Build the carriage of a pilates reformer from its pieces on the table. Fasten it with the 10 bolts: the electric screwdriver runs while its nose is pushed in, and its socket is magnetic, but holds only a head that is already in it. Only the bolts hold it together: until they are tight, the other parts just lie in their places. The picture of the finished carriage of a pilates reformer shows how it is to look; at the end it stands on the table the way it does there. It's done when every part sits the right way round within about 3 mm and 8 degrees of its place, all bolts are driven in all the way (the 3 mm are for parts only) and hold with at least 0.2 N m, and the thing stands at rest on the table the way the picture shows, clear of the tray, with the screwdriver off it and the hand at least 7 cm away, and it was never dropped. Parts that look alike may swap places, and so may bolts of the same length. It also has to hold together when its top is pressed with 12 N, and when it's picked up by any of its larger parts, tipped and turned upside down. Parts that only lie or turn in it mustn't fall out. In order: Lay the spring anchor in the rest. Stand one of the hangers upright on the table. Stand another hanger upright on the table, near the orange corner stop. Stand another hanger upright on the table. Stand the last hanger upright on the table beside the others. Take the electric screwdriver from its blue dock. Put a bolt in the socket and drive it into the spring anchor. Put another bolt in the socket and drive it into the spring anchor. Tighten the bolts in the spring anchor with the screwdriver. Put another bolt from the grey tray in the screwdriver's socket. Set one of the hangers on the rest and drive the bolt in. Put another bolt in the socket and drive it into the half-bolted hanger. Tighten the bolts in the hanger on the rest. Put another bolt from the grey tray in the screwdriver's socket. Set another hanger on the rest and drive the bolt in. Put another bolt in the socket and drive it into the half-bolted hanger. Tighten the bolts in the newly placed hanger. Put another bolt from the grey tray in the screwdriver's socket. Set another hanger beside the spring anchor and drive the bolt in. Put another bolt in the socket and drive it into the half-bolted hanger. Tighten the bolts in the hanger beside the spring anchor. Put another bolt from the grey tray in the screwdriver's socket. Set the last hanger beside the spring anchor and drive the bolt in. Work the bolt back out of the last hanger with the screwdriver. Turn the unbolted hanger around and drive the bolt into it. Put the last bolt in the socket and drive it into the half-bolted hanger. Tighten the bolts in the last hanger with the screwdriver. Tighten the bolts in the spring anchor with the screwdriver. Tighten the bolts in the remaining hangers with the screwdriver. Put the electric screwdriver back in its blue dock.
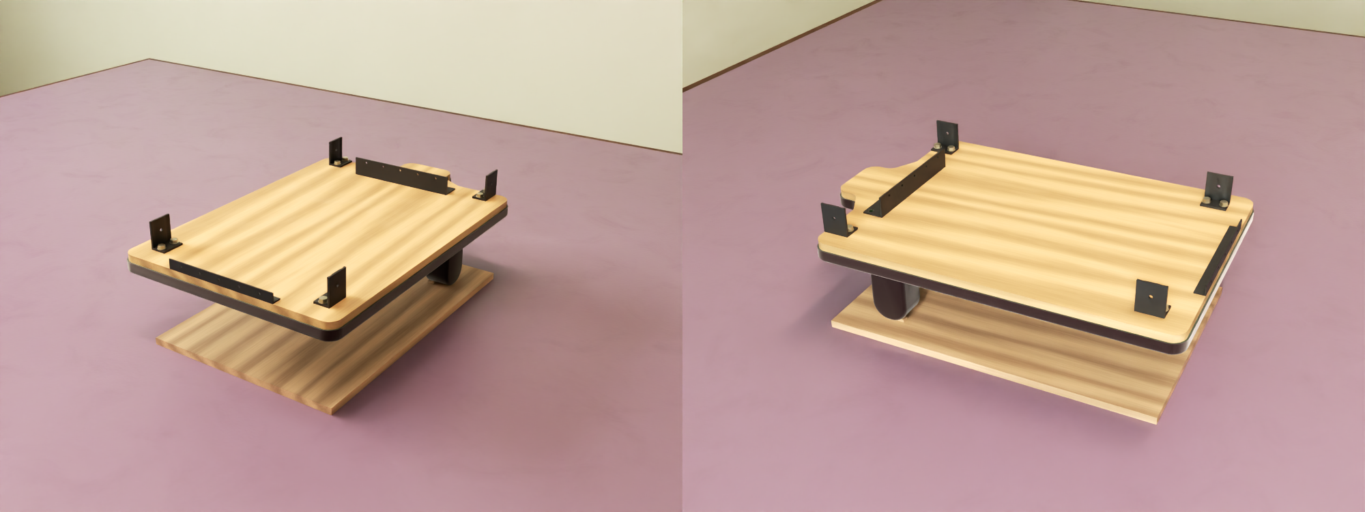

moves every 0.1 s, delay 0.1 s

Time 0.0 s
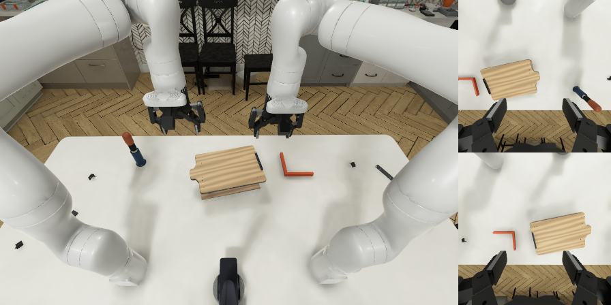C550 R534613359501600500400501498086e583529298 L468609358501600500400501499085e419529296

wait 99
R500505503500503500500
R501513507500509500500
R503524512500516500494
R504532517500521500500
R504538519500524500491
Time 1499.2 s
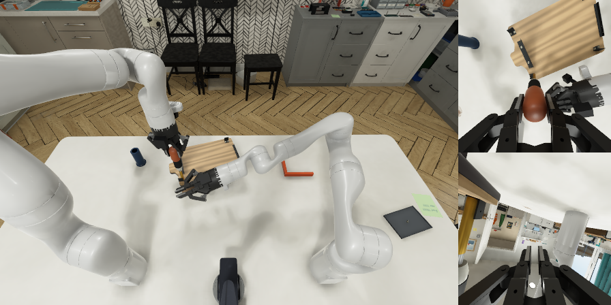C550 R458670341407522470536530412011e604636390 L453640364502600504599499487034e420529297

hold
hold
hold
hold
hold
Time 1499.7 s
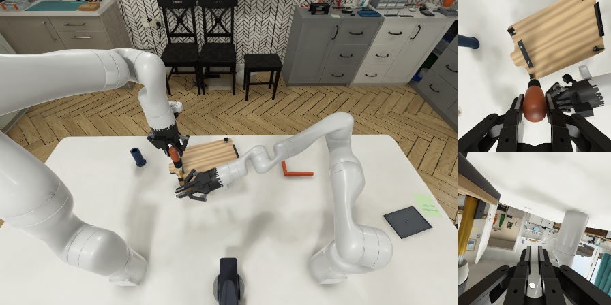C550 R458670341407522470536530412011e604636390 L453640364502600504599499487034e420529297

hold
hold
hold
hold
hold
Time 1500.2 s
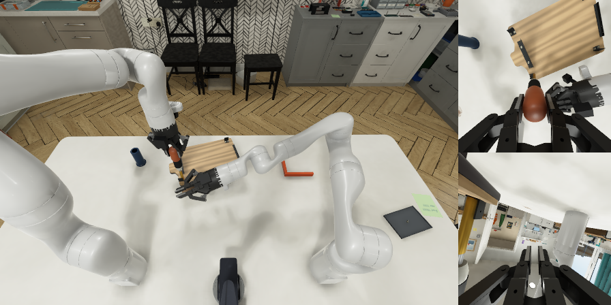C550 R458670341407522470536530412011e604636390 L453640364502600504599499487034e420529297

hold
hold
hold
hold
hold
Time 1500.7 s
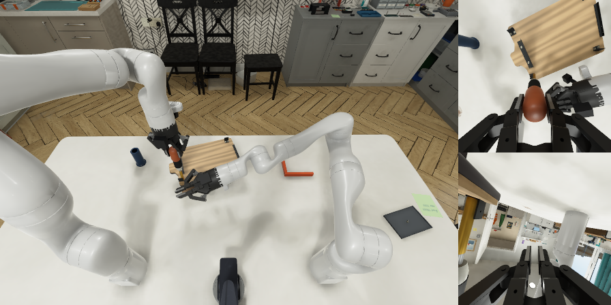C550 R458670341407522470536530412011e604636390 L453640364502600504599499488034e420529297

hold
hold
hold
hold
hold
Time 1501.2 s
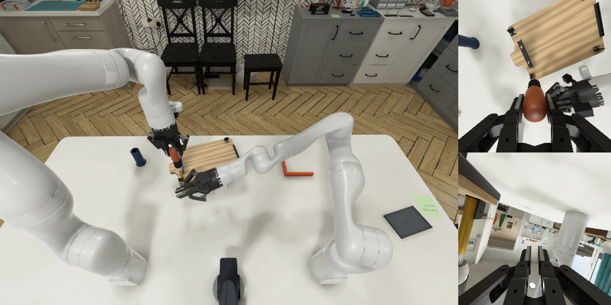C550 R458670341407522470536530412011e604636390 L453640364502600504599499487034e420529297

hold
hold
hold
hold
hold
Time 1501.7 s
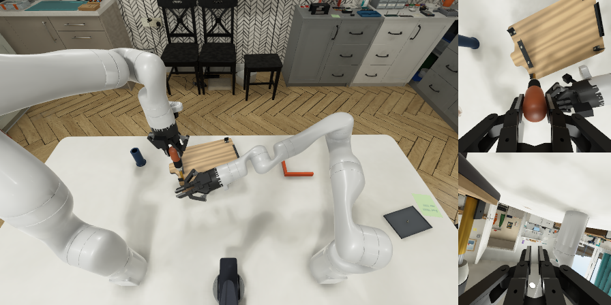C550 R458670341407522470536530412011e604636390 L453640364502600504599499487034e420529297

hold
hold
hold
hold
hold
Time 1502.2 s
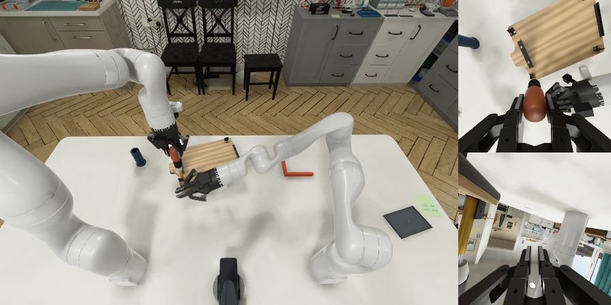C550 R458670341407522470536530412011e604636390 L453640364502600504599499487034e420529297

hold
hold
hold
hold
hold
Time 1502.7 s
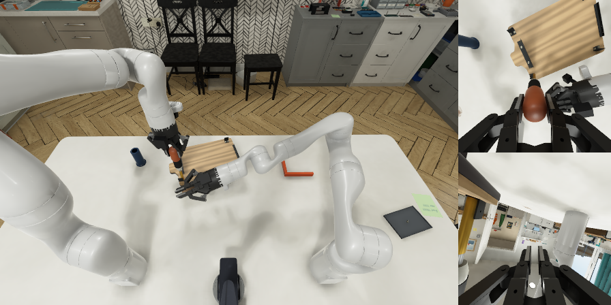C550 R458670341407522470536530412011e604636390 L453640364502600504599499487034e420529297

hold
hold
hold
hold
hold
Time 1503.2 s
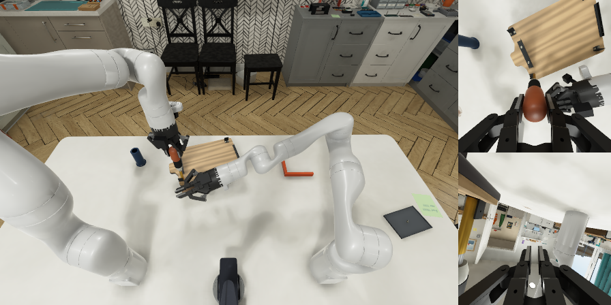C550 R458670341407522470536530412011e604636390 L453640364502600504599499487034e420529297

hold
hold
hold
hold
hold
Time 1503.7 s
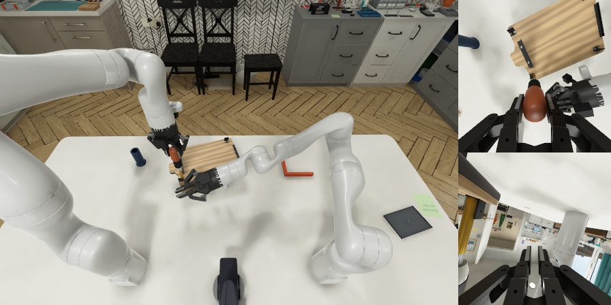C550 R458670341407522470536530412011e604636390 L453640364502600504599499487034e420529297

hold
hold
hold
hold
hold
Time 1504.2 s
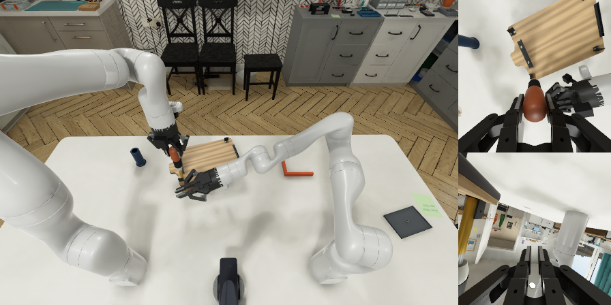C550 R458670341407522470536530412011e604636390 L453640364502600504599499487034e420529297

L501499500
L501503501
L501507501
L501506502
hold
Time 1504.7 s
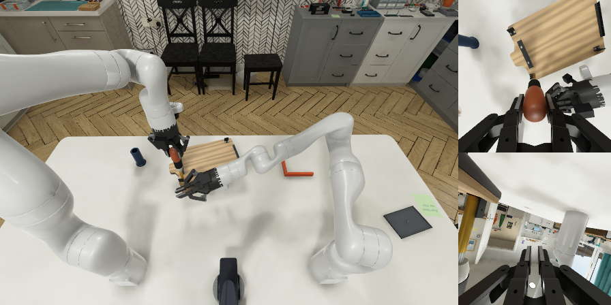C550 R458670341407522470536530412011e604636390 L454641364501600503599499488034e421529297

L500500501
L500497501
L500496500
L500495500
hold
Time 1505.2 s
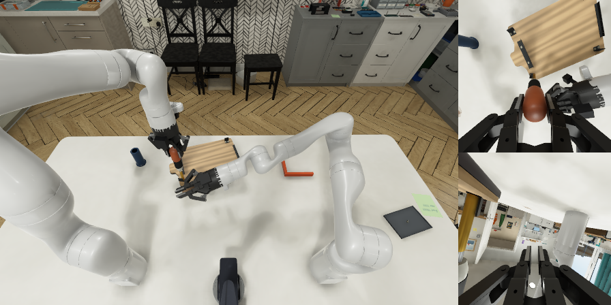C550 R458670341407522470536530412011e604636390 L454641365502600503599499488034e420529297

hold
hold
hold
hold
hold
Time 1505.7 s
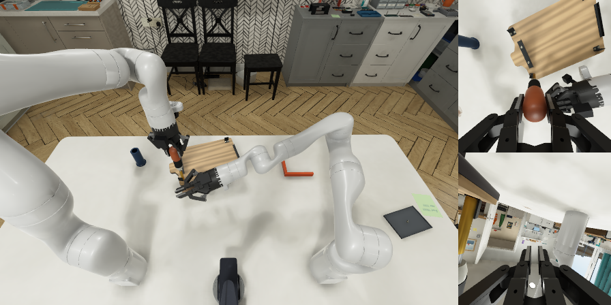C550 R458670341407522470536530412011e604636390 L454640365502600504599499487034e420529297

hold
hold
hold
hold
hold
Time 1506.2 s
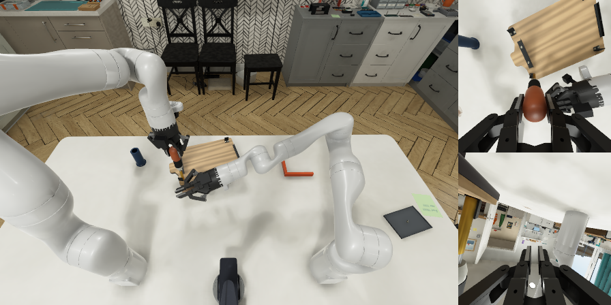C550 R458670341407522470536530412011e604636390 L454640365502600504599499487034e420529297

hold
hold
hold
hold
hold
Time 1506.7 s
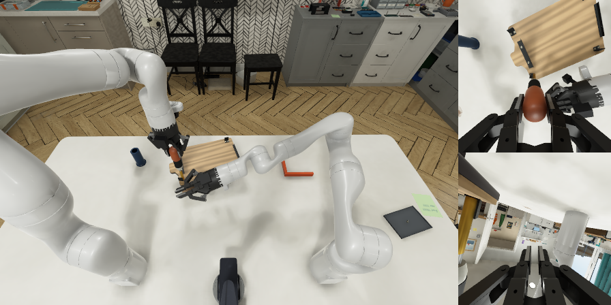C550 R458670341407522470536530412011e604636390 L454640365502600504599499487034e420529297

hold
hold
hold
hold
hold
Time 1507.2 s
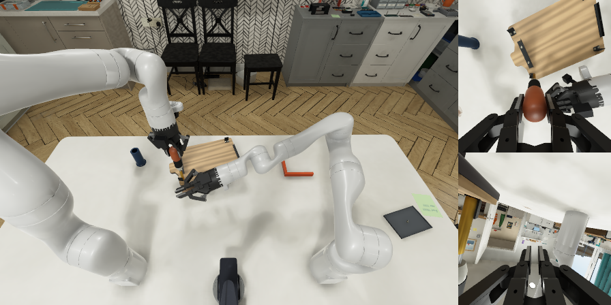C550 R458670341407522470536530412011e604636390 L454640365502600504599499487034e420529297

hold
hold
hold
hold
hold
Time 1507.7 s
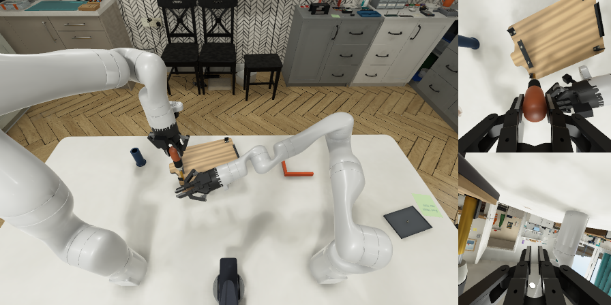C550 R458670341407522470536530412011e604636390 L454640365502600504599499487034e420529297

hold
hold
hold
hold
hold
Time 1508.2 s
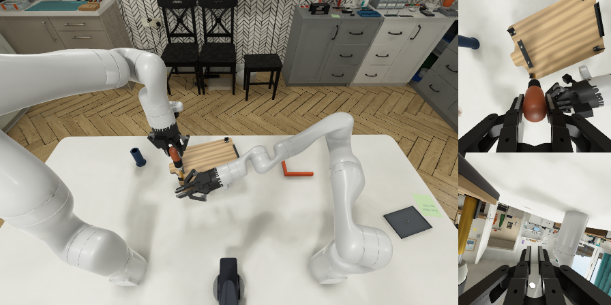C550 R458670341407522470536530412011e604636390 L454640365502600504599499487034e420529297

hold
hold
hold
hold
hold
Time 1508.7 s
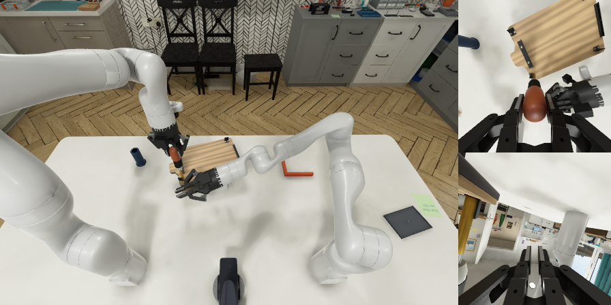C550 R458670341407522470536530412011e604636390 L454640365502600504599499487034e420529297

hold
hold
hold
hold
hold
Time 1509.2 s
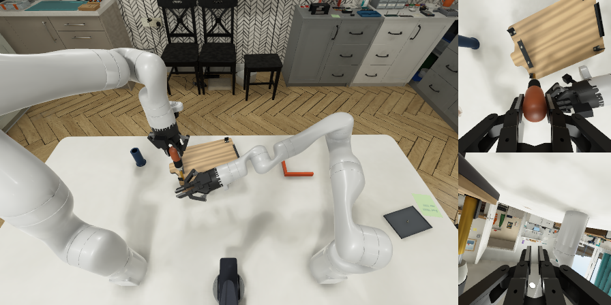C550 R458670341407522470536530412011e604636390 L454640365502600504599499487034e420529297

hold
hold
hold
hold
hold
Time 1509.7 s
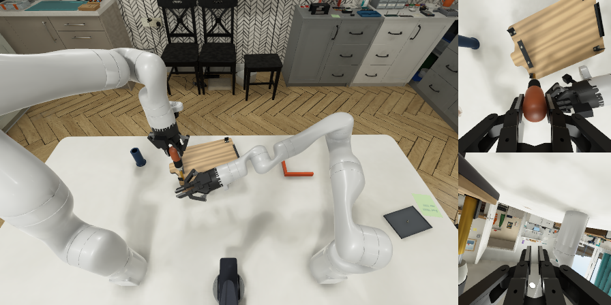C550 R458670341407522470536530412011e604636390 L454640365502600504599499488034e420529297

hold
hold
hold
hold
hold
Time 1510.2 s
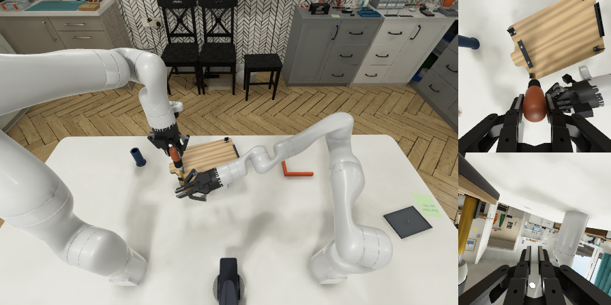C550 R458670341407522470536530412011e604636390 L454640365502600504599499487034e420529297

hold
hold
hold
hold
hold
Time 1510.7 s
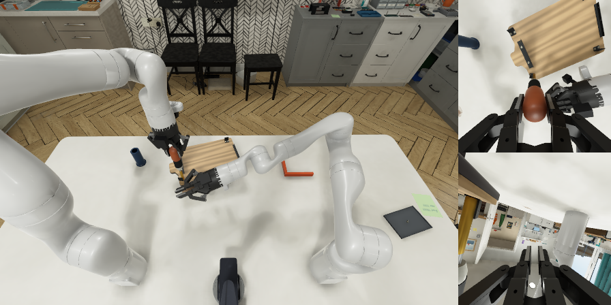C550 R458670341407522470536530412011e604636390 L454640365502600504599499487034e420529297

hold
hold
hold
hold
hold
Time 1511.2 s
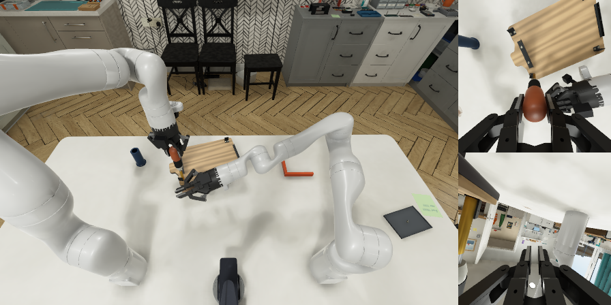C550 R458670341407522470536530412011e604636390 L454640365502600504599499487034e420529297

hold
hold
hold
hold
hold
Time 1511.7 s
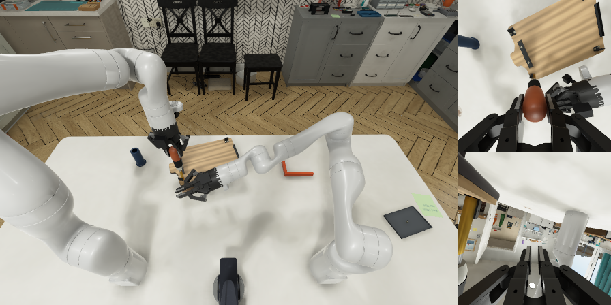C550 R458670341407522470536530412011e604636390 L454640365502600504599499487034e420529297

hold
hold
hold
hold
hold
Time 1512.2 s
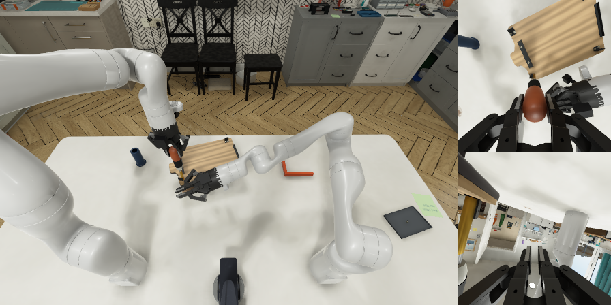C550 R458670341407522470536530412011e604636390 L454640365502600504599499487034e420529297

hold
hold
hold
hold
hold
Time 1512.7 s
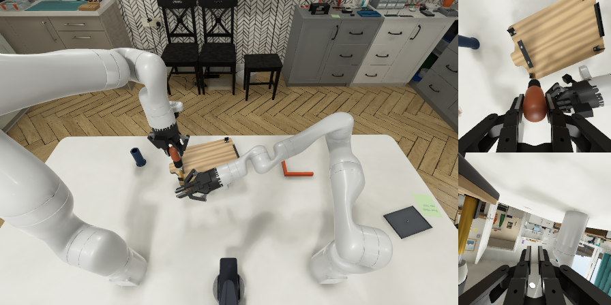C550 R458670341407522470536530412011e604636390 L454640365501600504599499487034e420529297

hold
hold
hold
hold
hold
